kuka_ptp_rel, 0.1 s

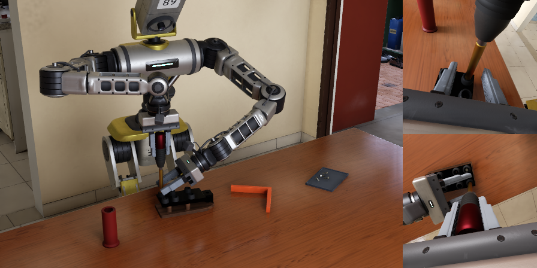R joints 101 38 -97 110 -82 87 77, 407 -126 198, 1 0 -100, -10 -99 0, 32. L joints 69 21 -99 86 -47 27 -72, 407 -121 77, -9 -88 -47, -99 11 0, 44. Torso joints 379. Base. Camera 1903 -668 916, -84 38 -39, 41 91 0

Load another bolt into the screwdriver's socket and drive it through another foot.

R: PTP_REL {A1 0.14, A2 -0.07, A3 -0.82, A4 0.07, A5 -0.14, A6 -0.73, A7 0.02}
R: GRIP(21.6)
L: PTP_REL {A1 -0.49, A2 -0.11, A3 0.13, A4 -0.40, A5 0.00, A6 0.09, A7 -0.48}
SET_torso({t1 3.1})
